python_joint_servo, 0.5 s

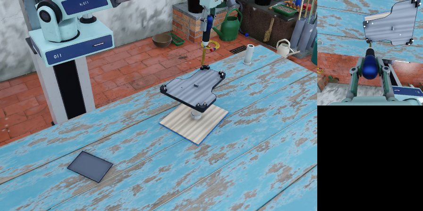R joints -40 109 132 132 2 -110 31, 567 446 399, -3 0 -100, 18 -98 -1, 34. Torso joints 665. Base. Camera 1347 -304 878, -64 42 -65, 55 83 0
arm.servo_j([-0.703, 1.895, 0.132, 0.132, 0.027, -1.917, 0.534])
arm.gripper.move(0.034)
torso.move(0.665)
base.move(0.000, 0.000, 0.000)

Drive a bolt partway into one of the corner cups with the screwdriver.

arm.servo_j([-0.696, 1.902, 0.137, 0.137, 0.027, -1.923, 0.527])
arm.gripper.move(0.000)
